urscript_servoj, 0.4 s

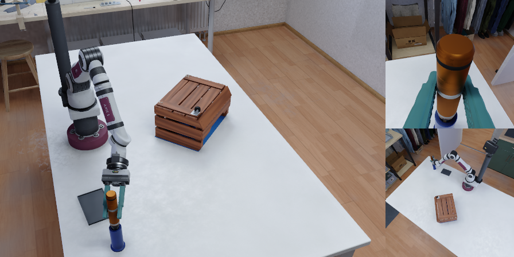R joints 80 42 100 -135 39 -45, -4 -613 173, -32 -82 -47, -93 36 0, 31. Camera -82 -1475 1144, 28 74 -61, 94 -35 2
servoj([1.3921, 0.7396, 1.7477, -2.3506, 0.6856, -0.7858])
rq_move(157)

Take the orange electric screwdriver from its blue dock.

servoj([1.3915, 0.6002, 1.7312, -2.1042, 0.6025, -1.0250])
rq_move(255)
